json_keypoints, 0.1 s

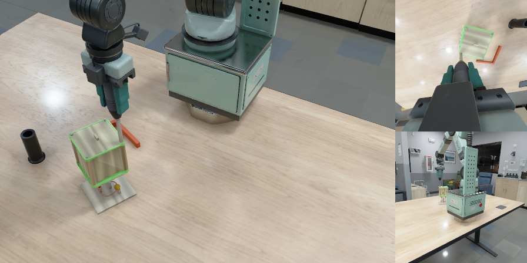R 439 -32 318, 0 1 -100, -7 -100 -1, 34. Camera 950 440 893, -63 -34 -70, -48 88 1
{"arm": {"points": [438.9, -33.2, 437.7, 441.0, -5.3, 317.9, 437.2, -59.5, 317.6]}}

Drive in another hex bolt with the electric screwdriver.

{"arm": {"points": [438.5, -32.8, 426.7, 439.0, -22.6, 306.7, 437.5, -43.0, 306.7]}}
